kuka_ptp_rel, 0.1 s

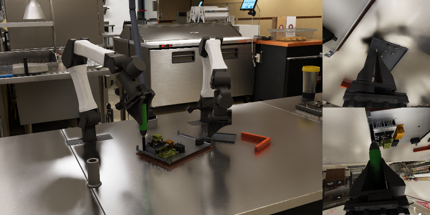R joints 28 -17 120 37 89 0, 336 -148 903, 55 32 -77, -49 87 1, 30. L joints 18 2 126 51 90 75, 286 180 781, 1 0 -100, -83 56 -1, 5. Camera 1538 -589 1307, -89 38 -26, 40 92 -2

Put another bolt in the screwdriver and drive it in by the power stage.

R: PTP_REL {A1 0.00, A2 0.05, A3 0.00, A4 0.01, A5 0.00, A6 0.00}
R: GRIP(20.4)
